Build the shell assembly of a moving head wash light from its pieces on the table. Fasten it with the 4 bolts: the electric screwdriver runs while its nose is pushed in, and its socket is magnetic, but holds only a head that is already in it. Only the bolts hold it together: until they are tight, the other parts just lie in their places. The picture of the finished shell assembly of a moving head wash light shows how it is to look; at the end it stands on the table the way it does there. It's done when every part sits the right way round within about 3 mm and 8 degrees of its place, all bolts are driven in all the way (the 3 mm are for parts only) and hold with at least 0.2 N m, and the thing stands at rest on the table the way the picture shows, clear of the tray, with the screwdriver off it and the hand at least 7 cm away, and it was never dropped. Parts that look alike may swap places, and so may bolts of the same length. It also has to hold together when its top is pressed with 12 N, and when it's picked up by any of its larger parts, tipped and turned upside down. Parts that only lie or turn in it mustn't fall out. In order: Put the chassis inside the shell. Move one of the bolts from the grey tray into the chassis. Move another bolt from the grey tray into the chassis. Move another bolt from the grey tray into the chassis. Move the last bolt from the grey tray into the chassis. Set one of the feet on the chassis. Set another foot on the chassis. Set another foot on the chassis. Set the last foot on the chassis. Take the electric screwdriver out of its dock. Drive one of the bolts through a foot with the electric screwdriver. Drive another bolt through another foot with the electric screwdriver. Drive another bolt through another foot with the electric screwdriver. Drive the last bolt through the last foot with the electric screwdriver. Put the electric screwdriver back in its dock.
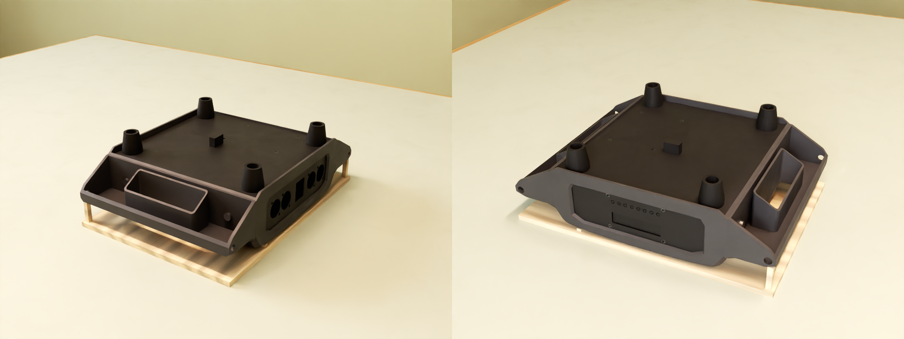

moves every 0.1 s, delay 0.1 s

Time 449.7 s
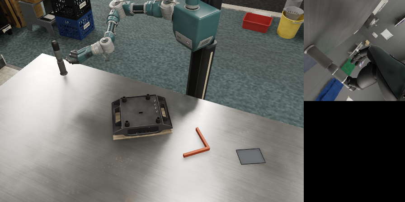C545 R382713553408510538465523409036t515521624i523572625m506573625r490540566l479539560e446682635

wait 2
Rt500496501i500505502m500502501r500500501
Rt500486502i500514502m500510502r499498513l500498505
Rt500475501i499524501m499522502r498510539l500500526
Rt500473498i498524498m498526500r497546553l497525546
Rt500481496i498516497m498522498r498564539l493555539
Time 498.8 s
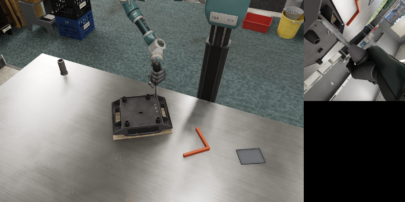C545 R495700478439513422578528444000t537564603i519534574m506533574r491529571l479528570e465637581

R498500497
R498500496
R498499496
R498499497501500500500m500507477r499510475
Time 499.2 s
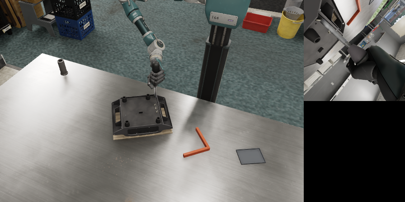C545 R494700476439514422578528444000t537564603i519534573m506533574r492529571l479528570e465637581

R498499497
R499500496
R499499497500504500500
R498499501500510500500i501508479l498512475
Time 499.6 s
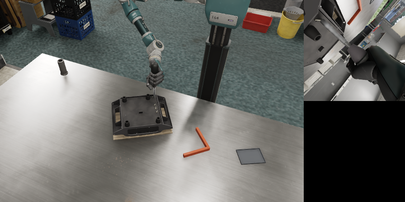C545 R493701475438514423577528443000t537564603i519534573m506533574r491529571l479528570e465637580

R497499503500515500500
R497499504500516500500
R497499505500517500500
R498499505500517500500
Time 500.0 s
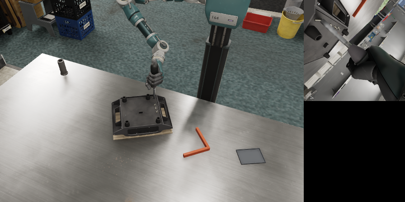C545 R490700476424514437565528429000t537564603i519534573m506533574r491529571l479527570e465639575

R498499504500517500500e502508477
R498499504500517501500
R498499504500517501500
R499499505500517500500r498510475
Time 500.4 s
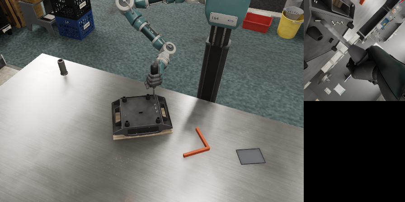C545 R488700479411513456546529416000t537564603i519534573m506533574r491529571l479527570e466642566

R499499505500517500500
R500499504500517500500l499513474
R500499503500517500500m499507477
R501499504500517500500
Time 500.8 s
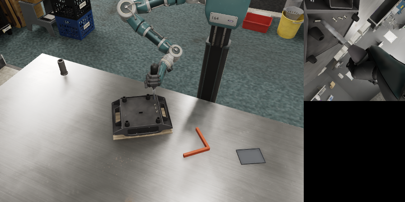C545 R487700481403513479524529407000t537564603i519534573m506533574r491529571l479527570e468647557

R501499505500517500500e508509479
R501499505500517500500
R502499505500517500500r499511475
R502499505500516500500
